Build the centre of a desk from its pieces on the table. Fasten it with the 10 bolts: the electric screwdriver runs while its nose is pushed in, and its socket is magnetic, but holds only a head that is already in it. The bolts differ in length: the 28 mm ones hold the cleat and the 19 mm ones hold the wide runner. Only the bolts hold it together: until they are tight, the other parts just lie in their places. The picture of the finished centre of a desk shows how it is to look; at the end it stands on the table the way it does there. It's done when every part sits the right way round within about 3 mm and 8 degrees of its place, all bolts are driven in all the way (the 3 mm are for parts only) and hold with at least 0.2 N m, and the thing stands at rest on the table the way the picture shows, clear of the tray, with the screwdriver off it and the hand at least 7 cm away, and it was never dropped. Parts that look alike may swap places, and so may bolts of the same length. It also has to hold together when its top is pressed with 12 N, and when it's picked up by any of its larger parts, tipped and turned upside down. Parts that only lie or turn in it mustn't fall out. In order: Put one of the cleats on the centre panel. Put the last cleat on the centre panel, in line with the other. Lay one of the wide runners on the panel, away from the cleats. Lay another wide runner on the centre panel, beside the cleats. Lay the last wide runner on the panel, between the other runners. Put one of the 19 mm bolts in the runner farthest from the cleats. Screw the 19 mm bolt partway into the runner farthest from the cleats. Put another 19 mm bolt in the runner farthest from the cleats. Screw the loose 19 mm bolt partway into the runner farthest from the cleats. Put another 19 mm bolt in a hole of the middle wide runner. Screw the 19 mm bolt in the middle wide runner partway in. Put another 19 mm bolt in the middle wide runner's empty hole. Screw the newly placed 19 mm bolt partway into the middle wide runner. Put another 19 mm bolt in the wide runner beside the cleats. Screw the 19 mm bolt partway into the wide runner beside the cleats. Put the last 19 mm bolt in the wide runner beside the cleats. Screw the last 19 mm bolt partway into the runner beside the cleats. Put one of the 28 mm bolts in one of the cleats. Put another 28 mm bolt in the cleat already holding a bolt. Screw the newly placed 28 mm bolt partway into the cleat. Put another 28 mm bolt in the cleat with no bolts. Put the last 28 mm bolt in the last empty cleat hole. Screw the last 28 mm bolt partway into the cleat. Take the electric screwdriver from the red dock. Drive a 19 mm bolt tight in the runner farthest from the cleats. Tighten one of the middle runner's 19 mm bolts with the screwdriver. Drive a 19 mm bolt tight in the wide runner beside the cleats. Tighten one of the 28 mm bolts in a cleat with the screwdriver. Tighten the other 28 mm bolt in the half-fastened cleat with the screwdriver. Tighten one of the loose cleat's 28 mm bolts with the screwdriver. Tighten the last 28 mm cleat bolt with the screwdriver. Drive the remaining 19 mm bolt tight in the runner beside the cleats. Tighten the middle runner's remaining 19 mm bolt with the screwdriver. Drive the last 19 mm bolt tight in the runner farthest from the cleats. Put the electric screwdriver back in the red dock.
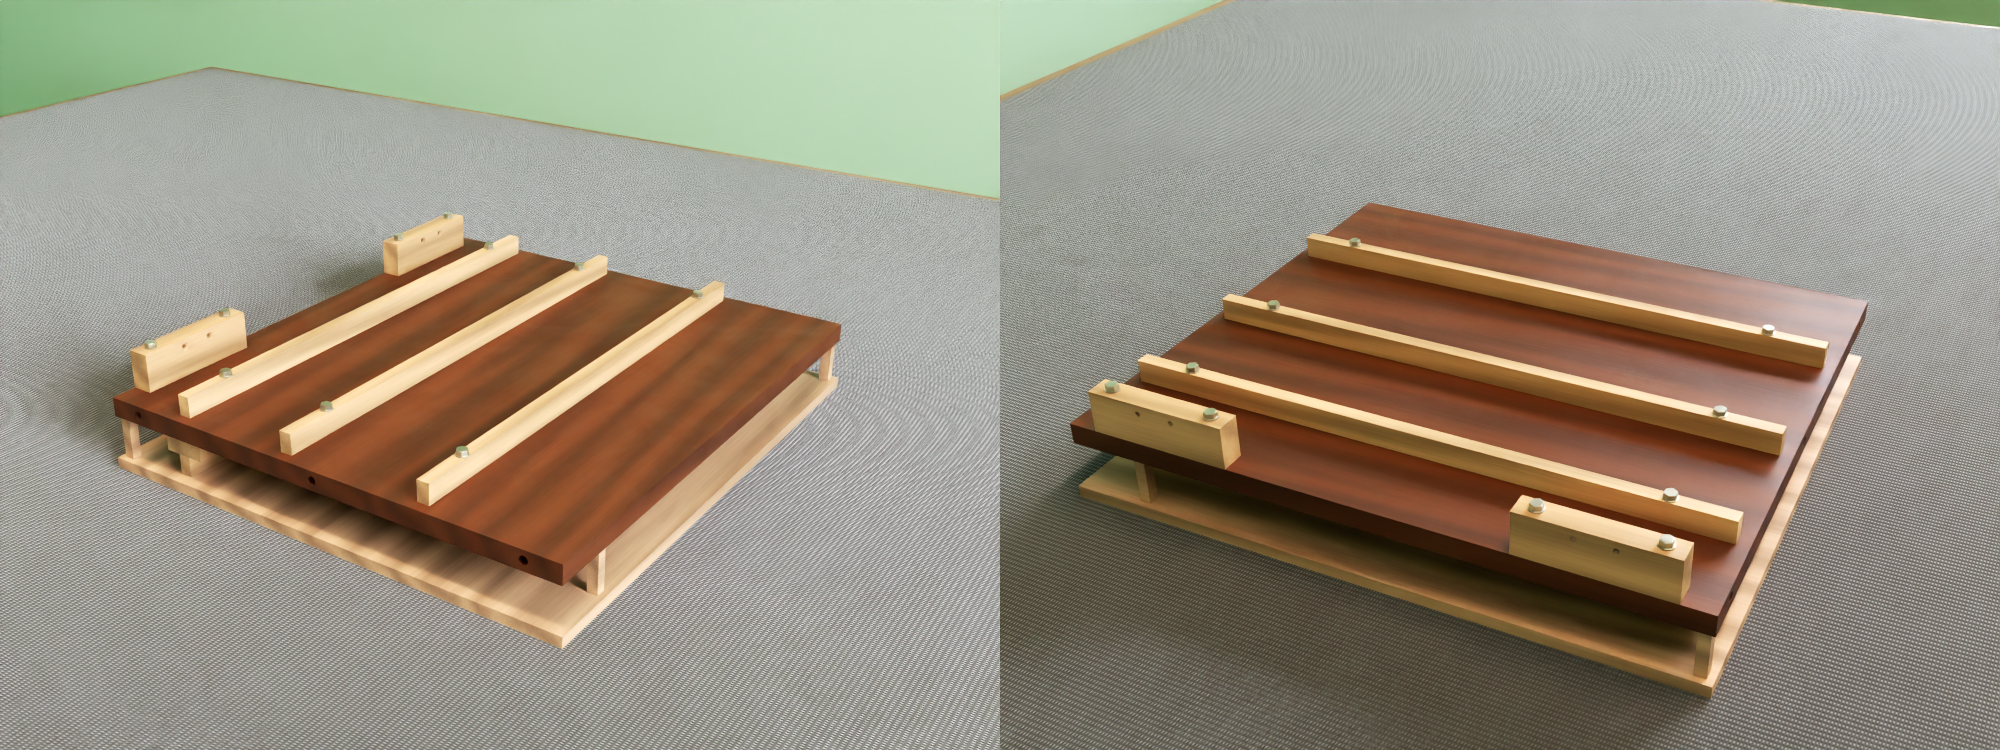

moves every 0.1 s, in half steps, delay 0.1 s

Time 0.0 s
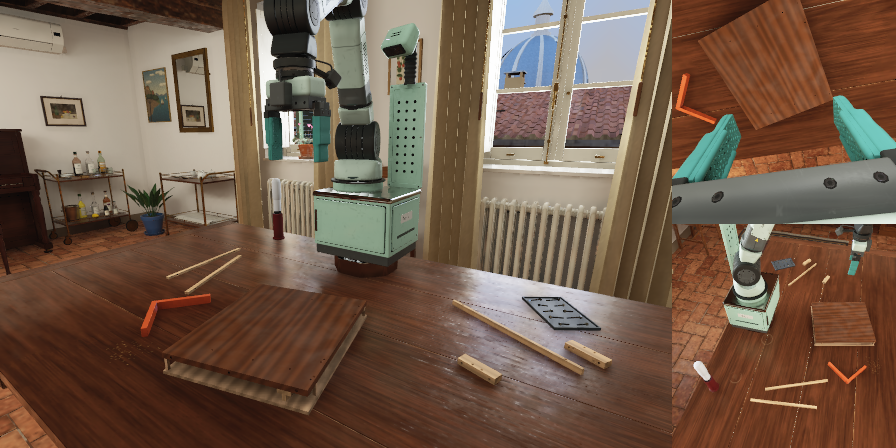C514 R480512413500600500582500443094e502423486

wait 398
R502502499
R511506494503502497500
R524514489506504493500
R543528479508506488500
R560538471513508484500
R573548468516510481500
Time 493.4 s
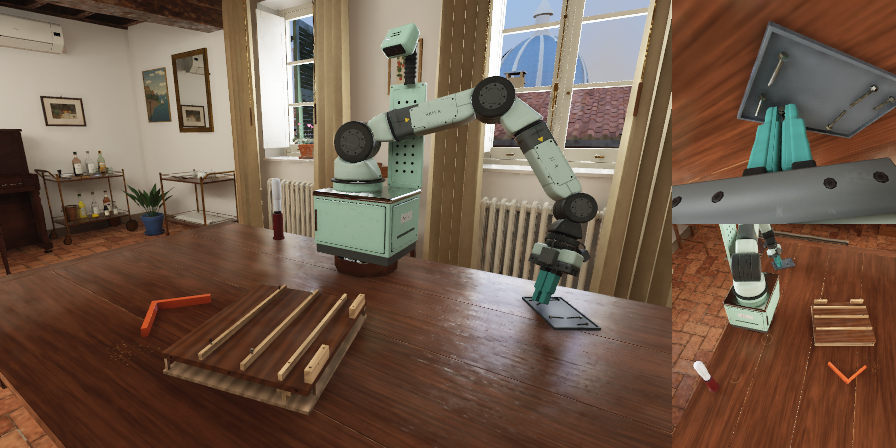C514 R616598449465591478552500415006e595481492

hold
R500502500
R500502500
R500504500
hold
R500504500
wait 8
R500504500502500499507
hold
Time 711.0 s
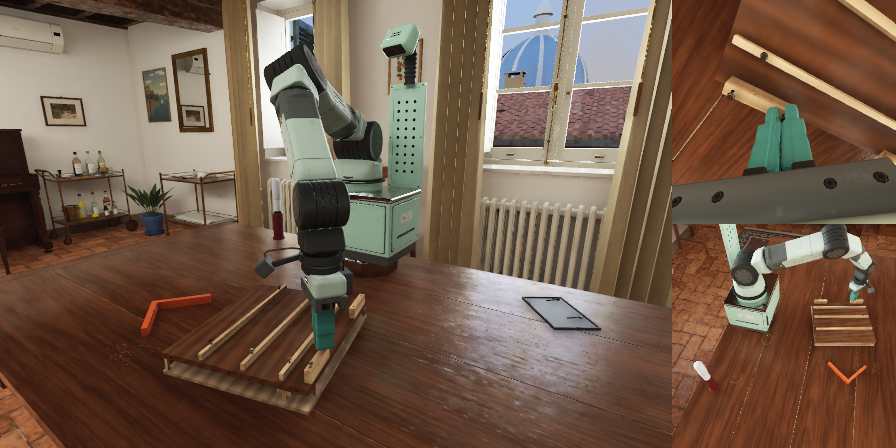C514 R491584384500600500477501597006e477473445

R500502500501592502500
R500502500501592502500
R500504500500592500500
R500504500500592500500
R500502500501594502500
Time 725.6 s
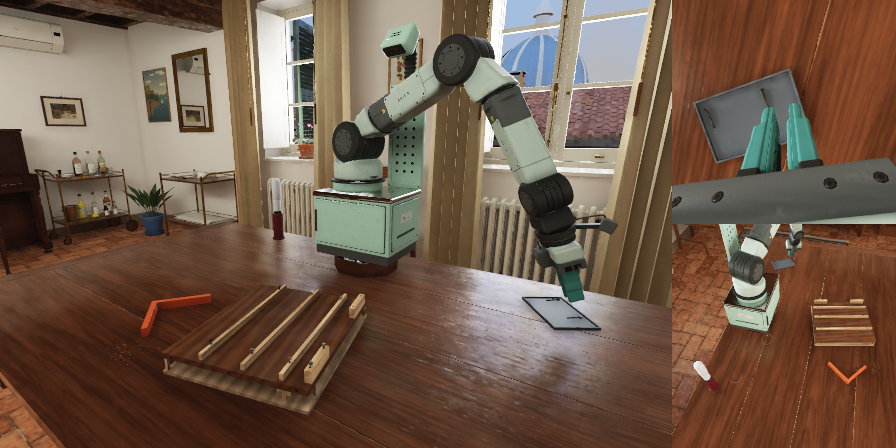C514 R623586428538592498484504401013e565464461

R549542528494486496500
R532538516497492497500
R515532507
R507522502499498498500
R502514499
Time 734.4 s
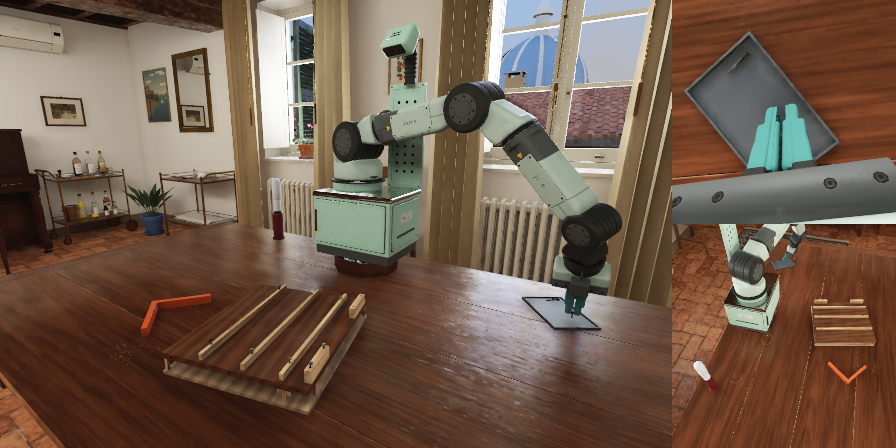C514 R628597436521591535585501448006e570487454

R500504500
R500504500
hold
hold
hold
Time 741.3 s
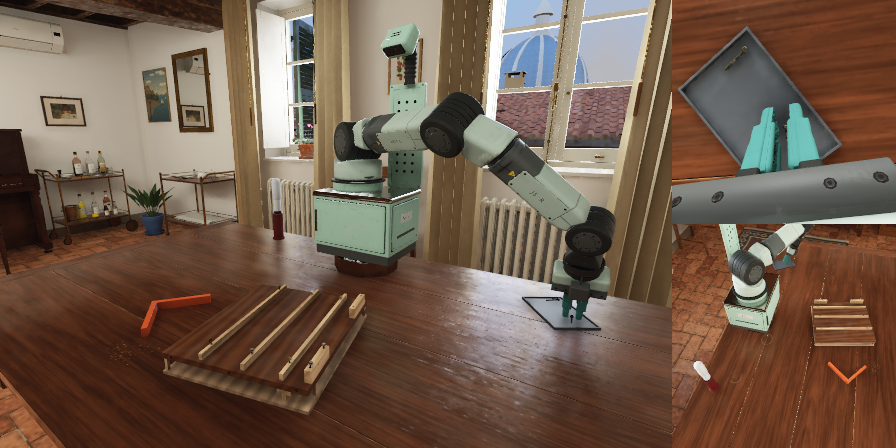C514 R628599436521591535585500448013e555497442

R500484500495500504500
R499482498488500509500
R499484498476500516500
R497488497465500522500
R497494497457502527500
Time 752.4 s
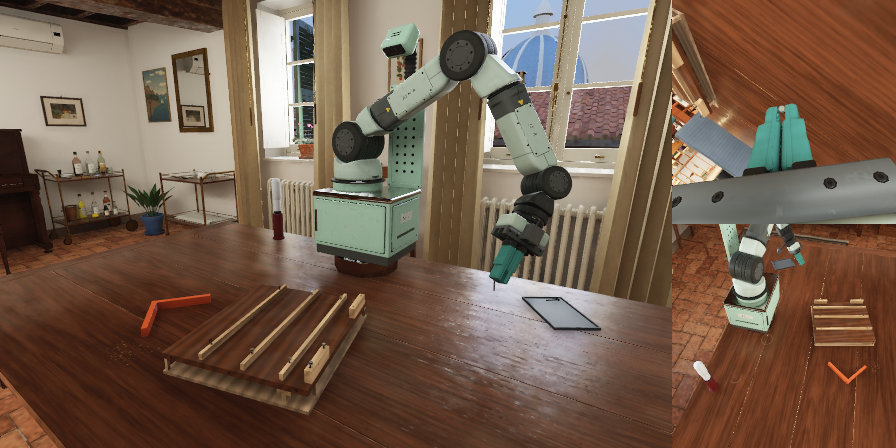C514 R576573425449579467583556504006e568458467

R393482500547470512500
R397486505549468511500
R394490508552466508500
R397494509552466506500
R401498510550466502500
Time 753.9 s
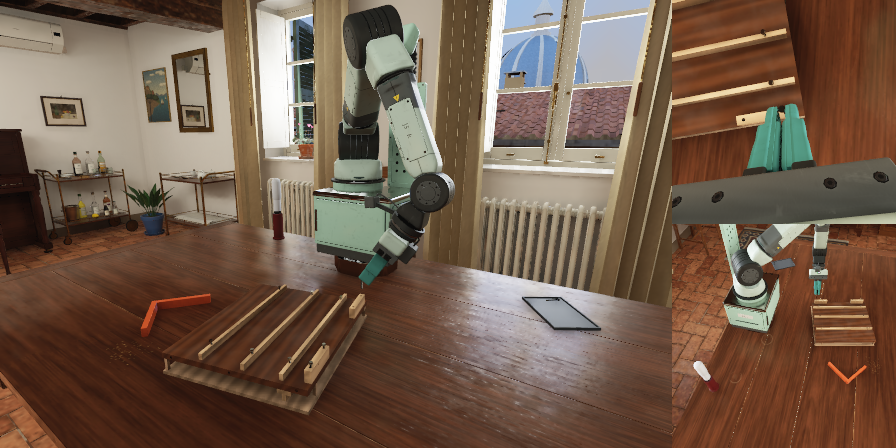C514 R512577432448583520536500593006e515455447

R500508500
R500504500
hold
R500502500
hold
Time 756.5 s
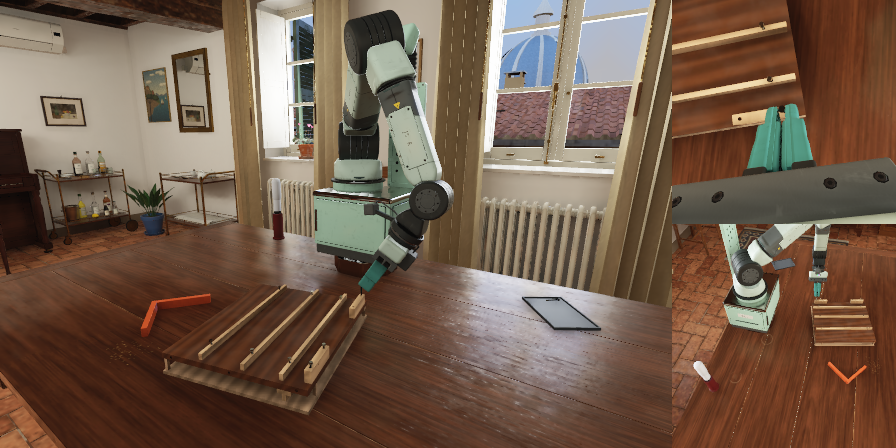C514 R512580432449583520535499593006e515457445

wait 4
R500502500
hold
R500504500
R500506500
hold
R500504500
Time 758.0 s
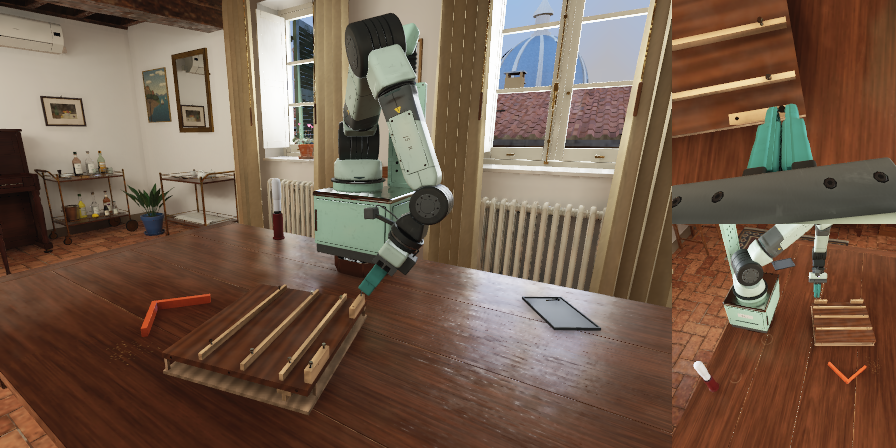C514 R512582432449583520535499593006e516459444

R500504500
R499504498
R500504500
R500504500
R500504500
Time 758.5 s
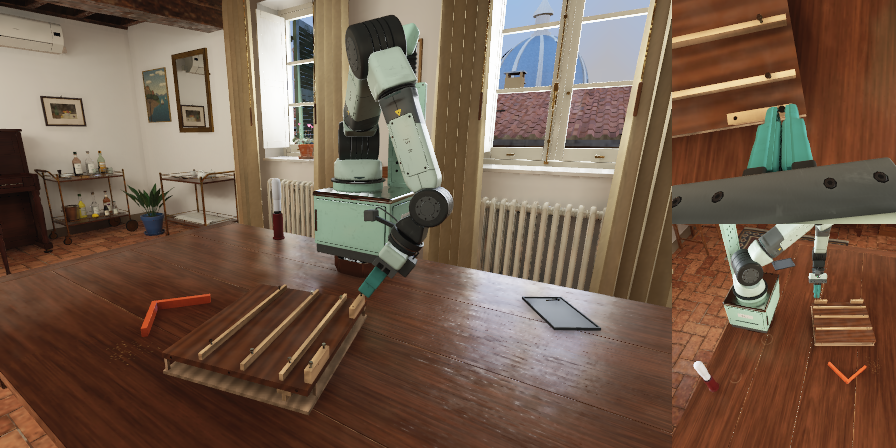C514 R512583432449583520535499593006e516460444

R500504500
R500504500
R500504500
R500506500
hold
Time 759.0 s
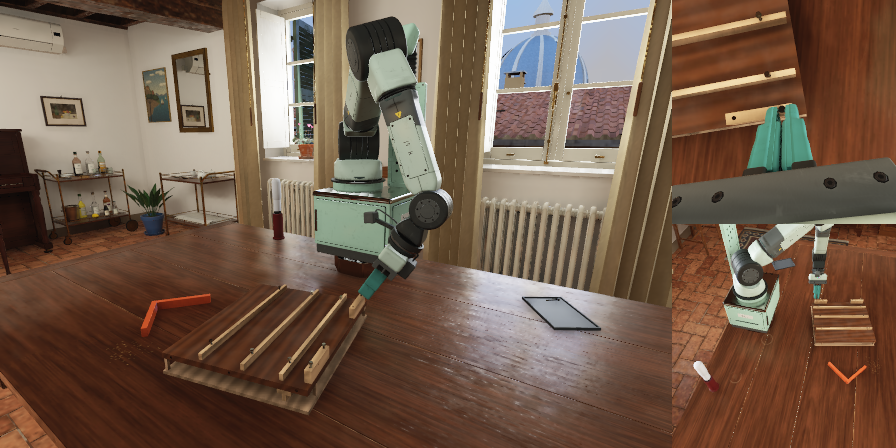C514 R512584432449583520535499593006e516461443

hold
hold
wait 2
Re540490510
hold
hold
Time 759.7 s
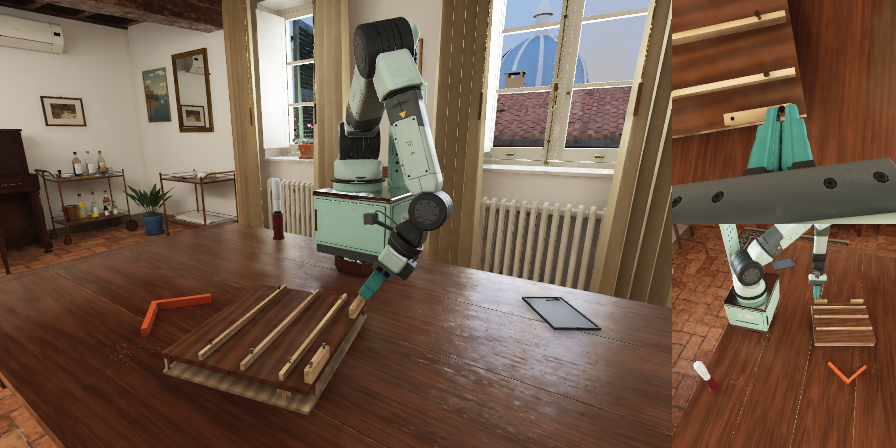C514 R512585432449583520535499594006e520460444

R500502500
hold
R500502500
R500502500
R500504500
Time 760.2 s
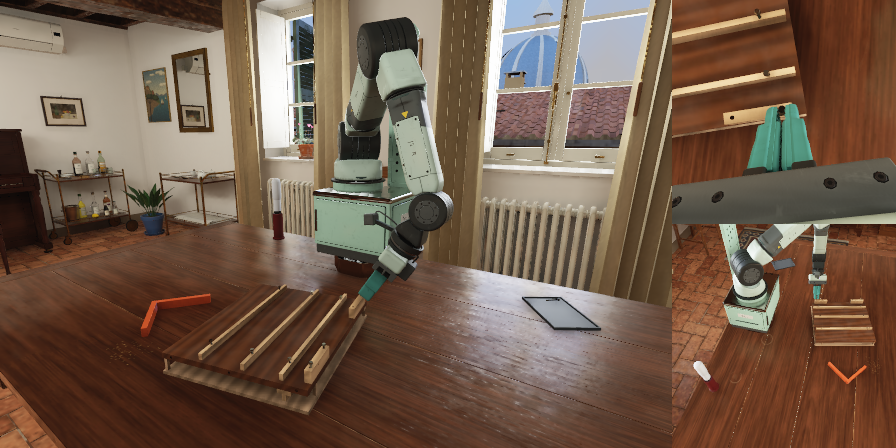C514 R512585432449583520535499593006e521460444

hold
R500502500
R500502500
R500504500
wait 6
R500502500
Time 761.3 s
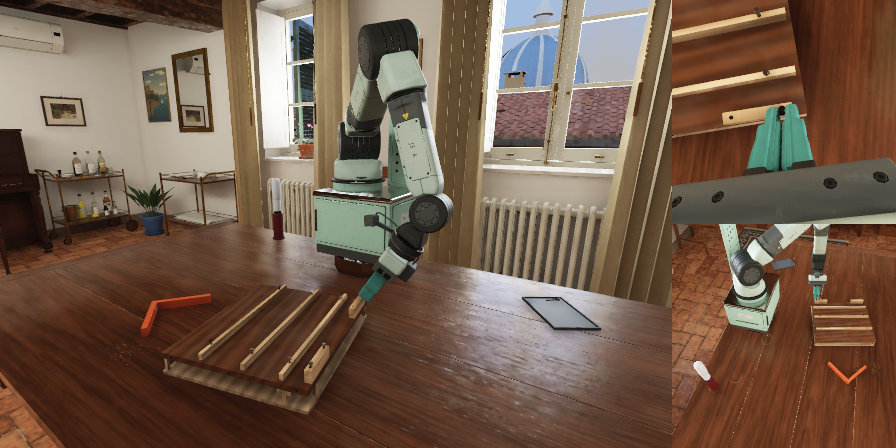C514 R512586432448583520535499593006e522461444

hold
hold
hold
Re519496506
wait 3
R499502498
hold
R497502499
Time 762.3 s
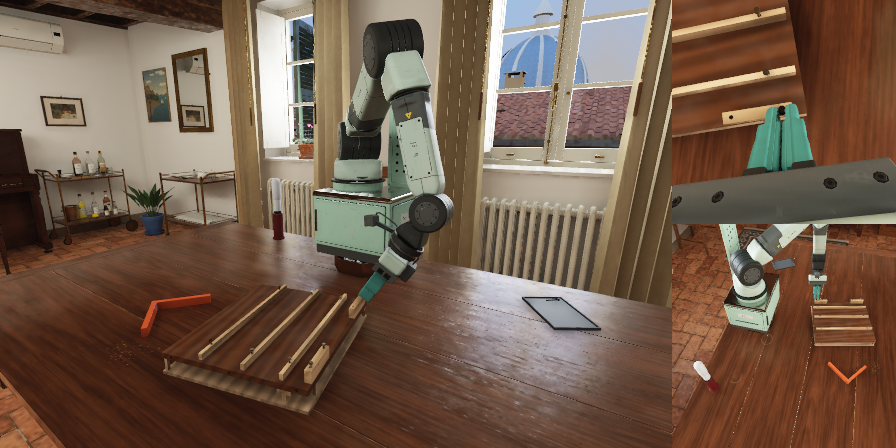C514 R512586432448583521536499593006e524461444

hold
R498502501
hold
R499502503
hold
R499500503
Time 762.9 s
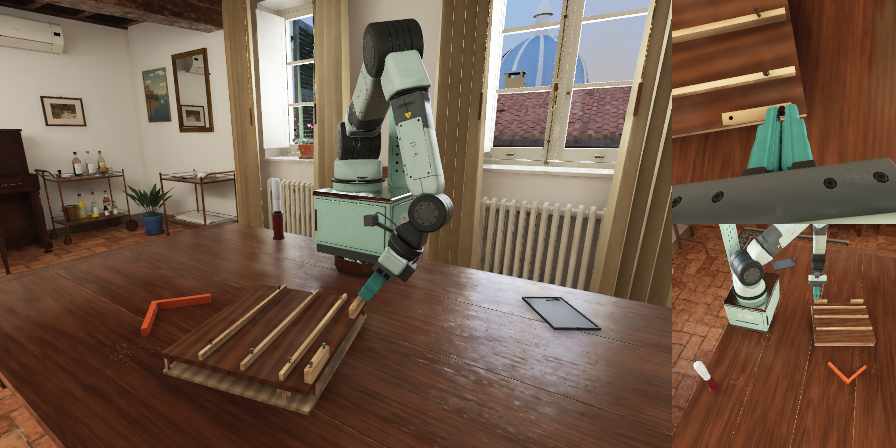C514 R512586432449583520535499594006e524460444

R501500502
hold
R503502501
hold
R502504499
hold
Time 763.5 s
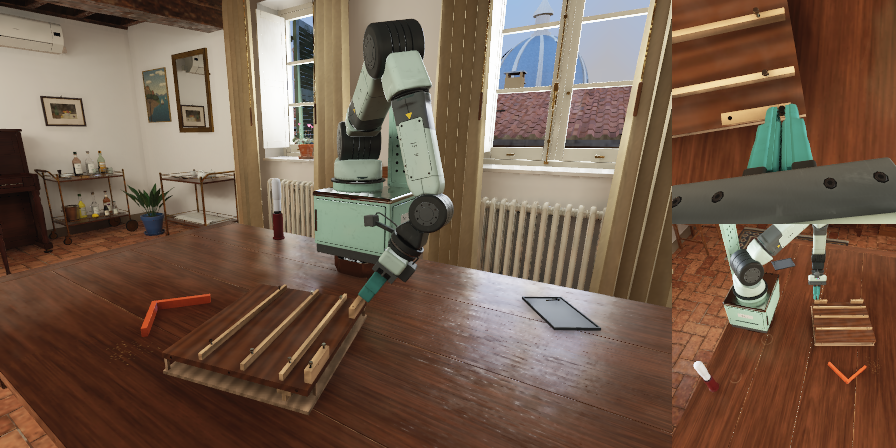C514 R512586432448583520535499594006e525461444

R502502499
R500502500
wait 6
Re517498504
hold
R500502500499500498509
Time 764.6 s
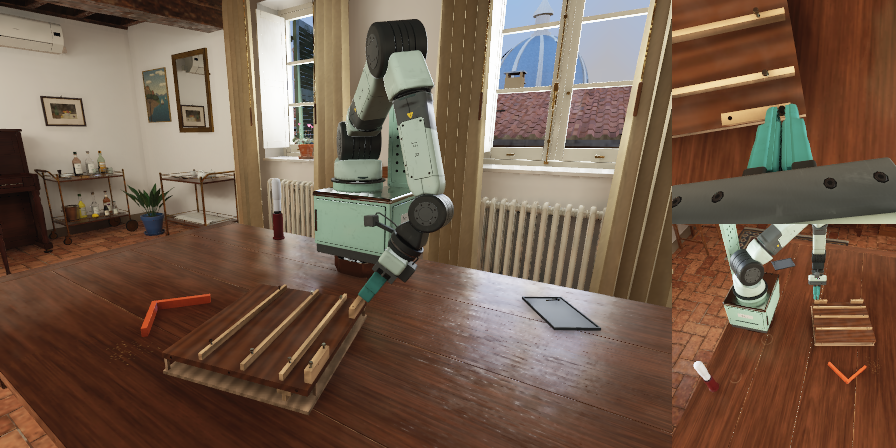C514 R512586432448583520535499593006e526460445

hold
hold
hold
hold
hold
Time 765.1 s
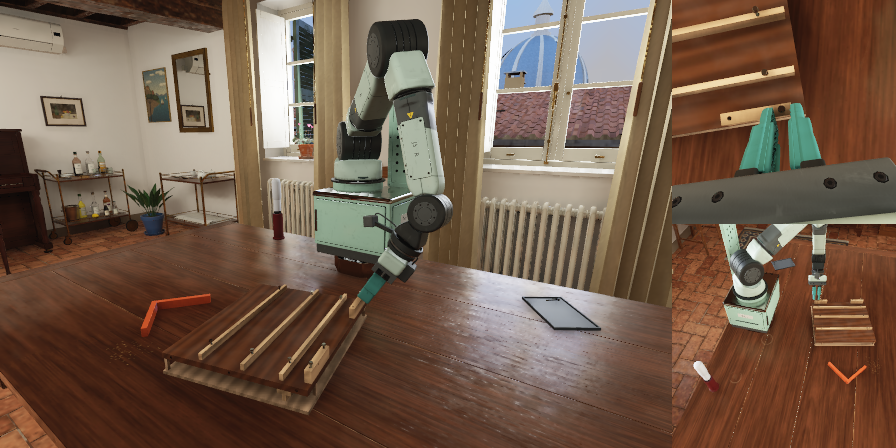C514 R512586432449584520535499593015e526460445

hold
hold
hold
hold
hold
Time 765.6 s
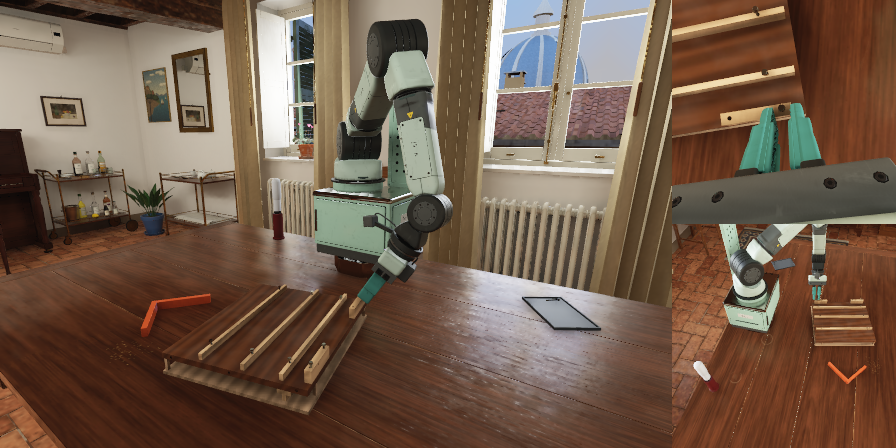C514 R512586432449584520535499593015e526460445

hold
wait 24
R502496499
R504490499
R512480498
R522470496
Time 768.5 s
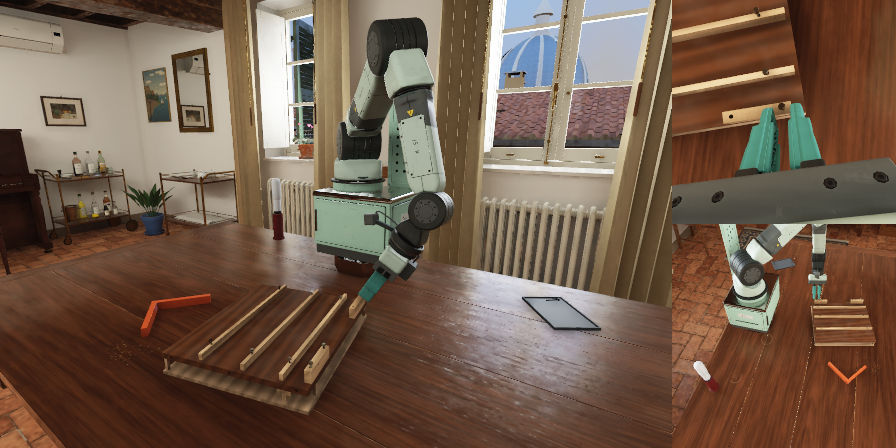C514 R512584432449584520535499594015e526459445

R543464494500498500500
R562464496499496498500
R582468497499494496500
R594476499499494496503
R599482501500494496500
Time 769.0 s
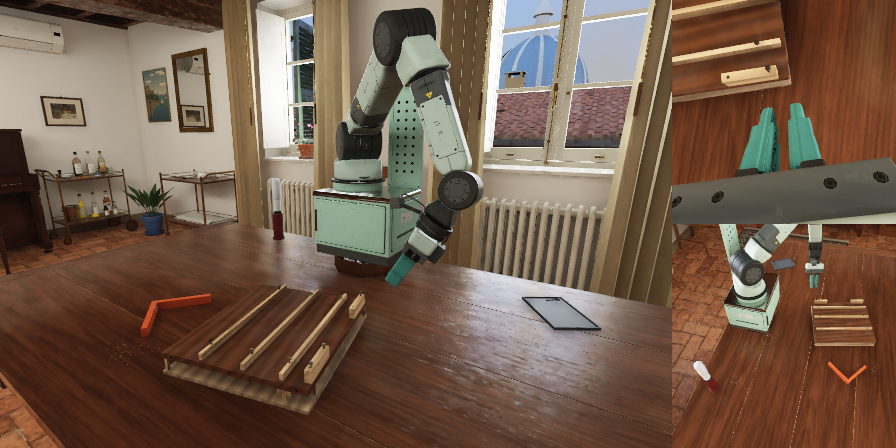C514 R528575431450585517532500595015e531454450

R600486505500492496500
R599488507499492496500
R600492509499494496500
R598498510499494496500
R599500514499494496500
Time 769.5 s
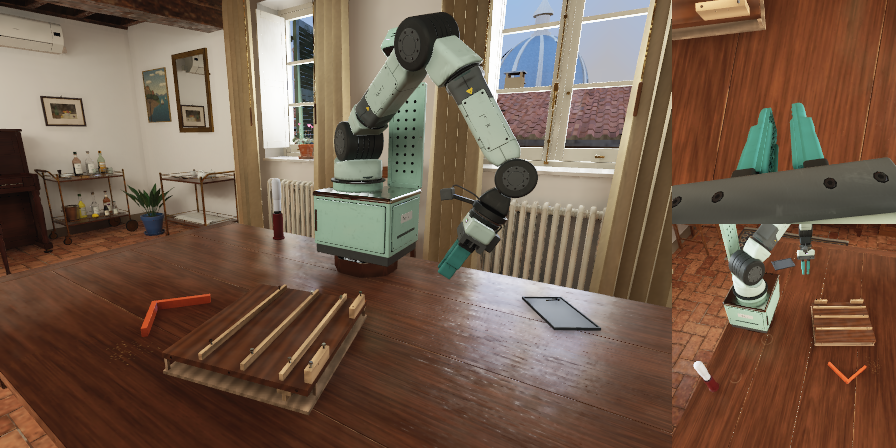C514 R555572432452587514526499597018e543455453

R603504519500492496500
R602506521500494494500
R598512523498494494500
R599516524499492496500
R599520529499494496500
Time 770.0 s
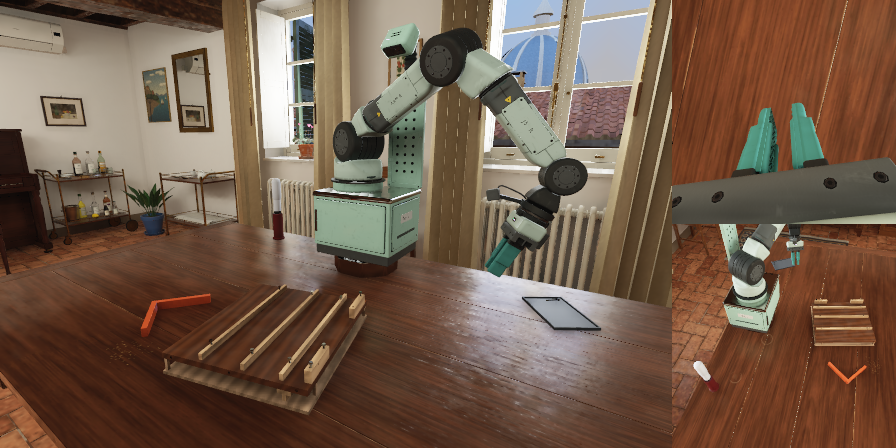C514 R583574437455589510520499598018e556462456

R596522532499494496500
R594526533499494496500
R591528532499494496500
R590530534499494496500
R587532538499492496500
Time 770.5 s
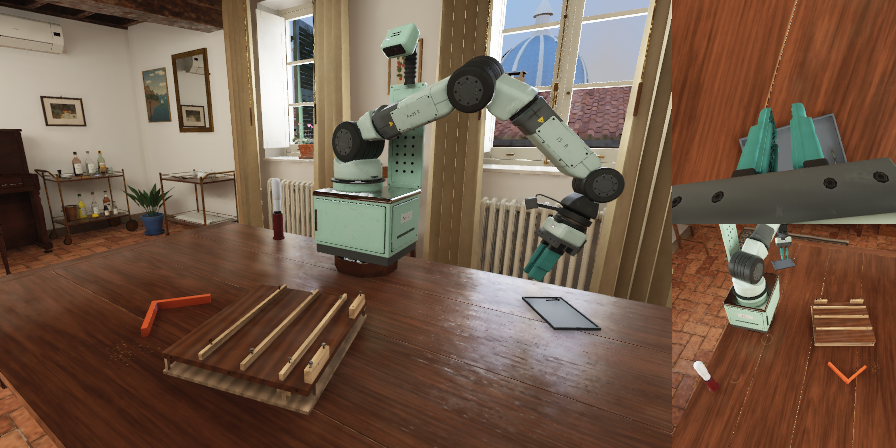C514 R609580445457590506514500599018e572475461

R580534536499494496500
R576536535499494496500
R556538528
R536542521499496498500
R514540510
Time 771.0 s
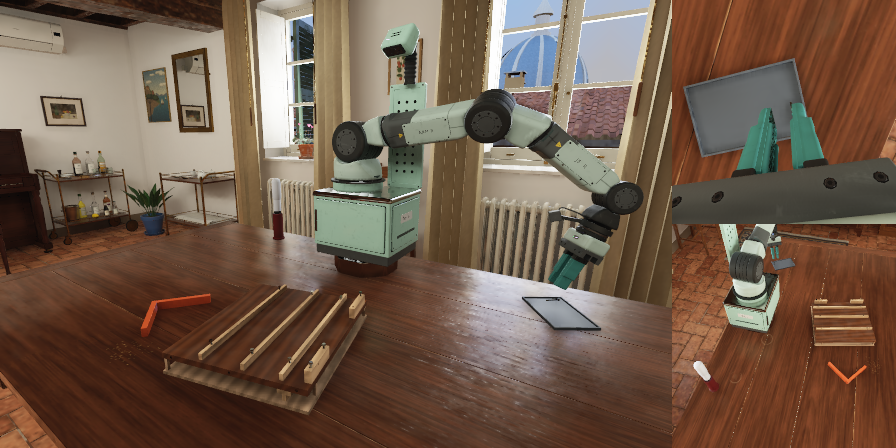C514 R628590454458591504509500600018e586491470

R501532504
R496522501
R496512501
hold
hold
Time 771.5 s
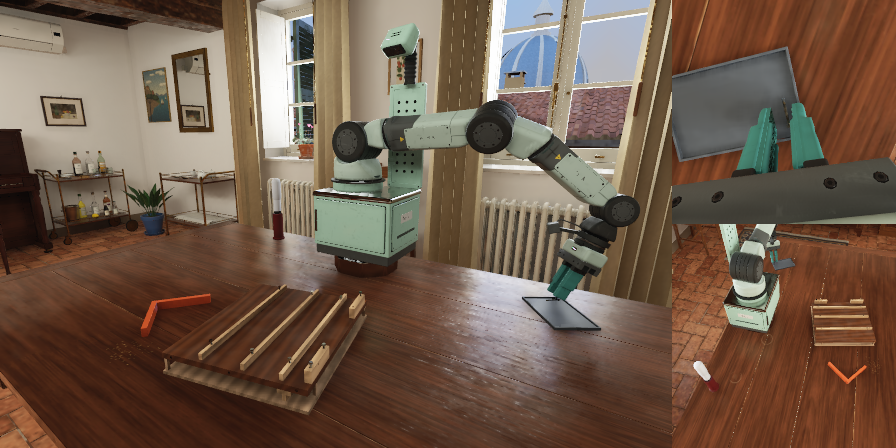C514 R629596455459591503508500600018e588497471

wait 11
R500502500
hold
R497504499
R497504499
R496506500
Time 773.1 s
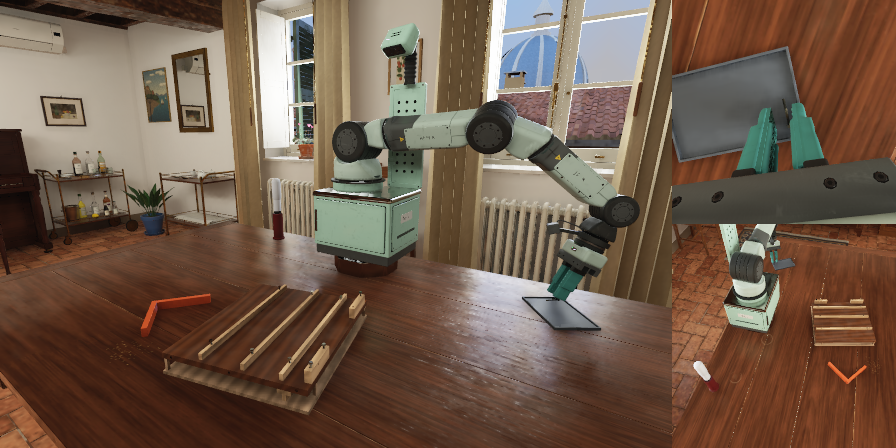C514 R629597455459591503508500600018e587497471

R496504500
R495504498
hold
R500502500
hold
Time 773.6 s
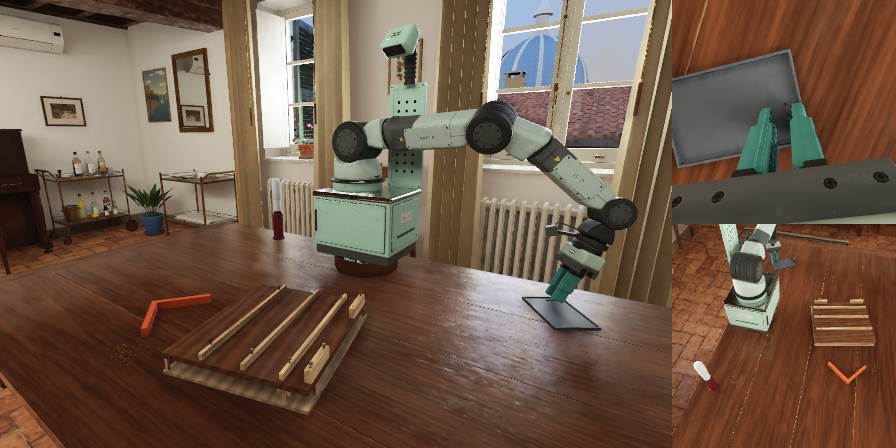C514 R628598454459591503508500600018e587497470

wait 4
R501498502
R501496502
hold
hold
hold
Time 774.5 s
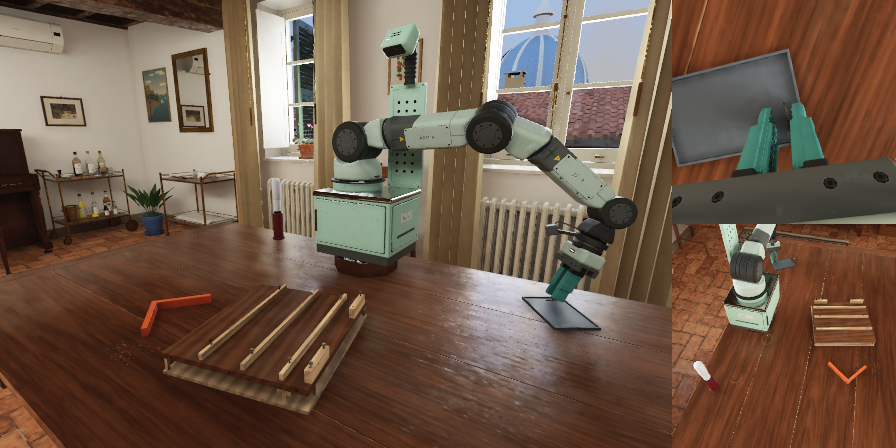C514 R628598455459591503508500600018e587497470

hold
hold
hold
R500500500500500500491
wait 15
R502502499
R502504499
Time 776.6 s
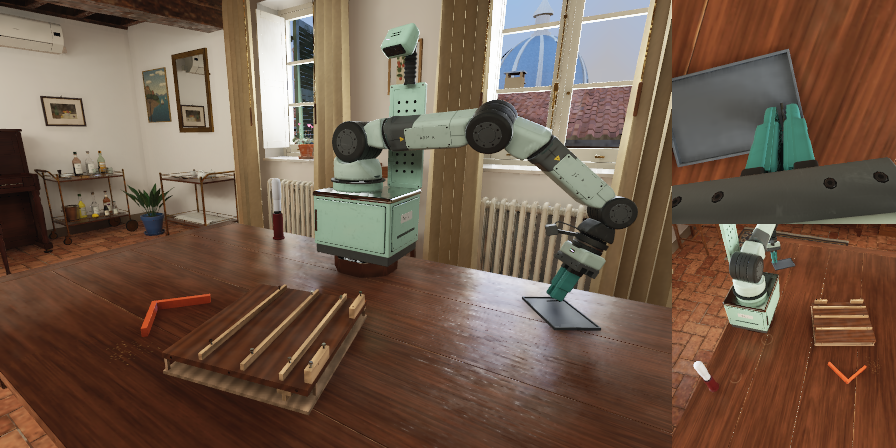C514 R628598455459591503508500600008e587497470

R500504500
R500504500
hold
R503504501
hold
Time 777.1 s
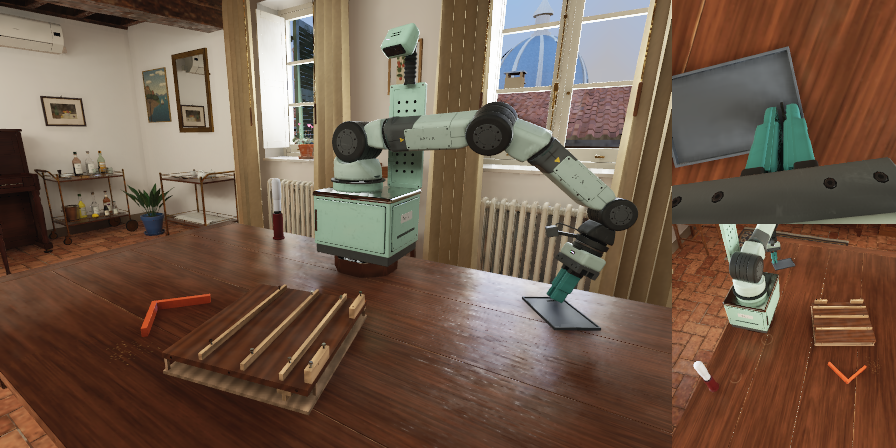C514 R628599455459591503508500600008e587498471

R500504500
hold
R500504500
hold
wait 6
Re511494517
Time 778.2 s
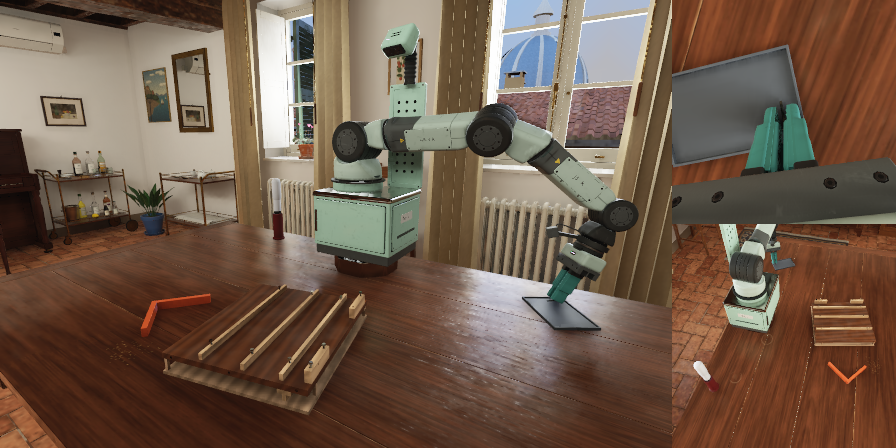C514 R629599455459591503508500600008e588499471

R500504500499500498497
hold
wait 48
R500502500
R500498500
R497490499500496500500
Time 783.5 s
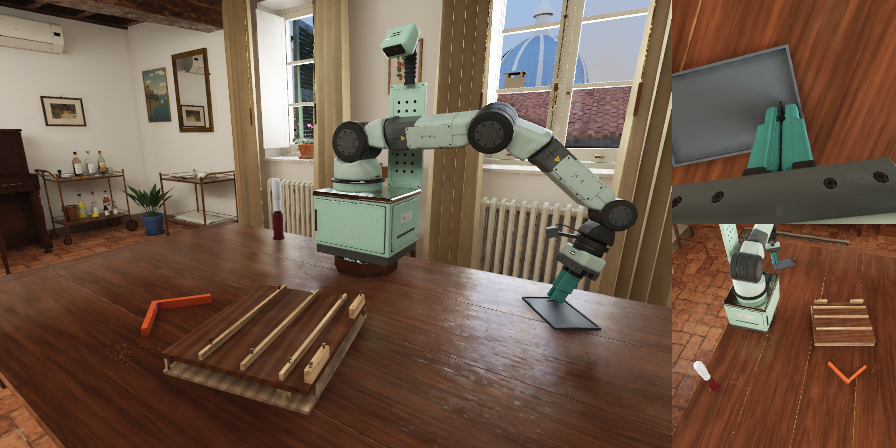C514 R629599455459591503508500600006e589498473

R492480497500488500500
R483478494499478498500
R472480494499464498500
R465486492500454500500
R462496491500450500500
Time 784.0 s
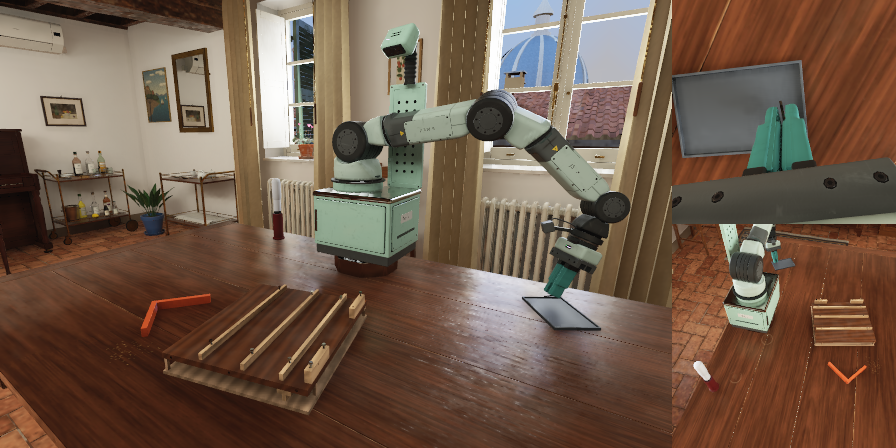C514 R625595454460592496492501600006e587489472

R465504492500454500500
R473510495501464502500
R483514496501478502500
R493514498500490500500
R496512500
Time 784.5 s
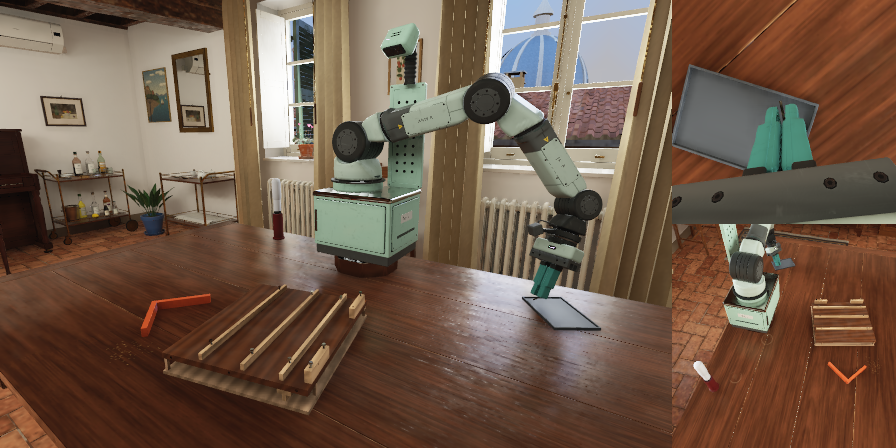C514 R617596452464591482457500590006e585481473

R498508501
R500504500
hold
R501502502
hold
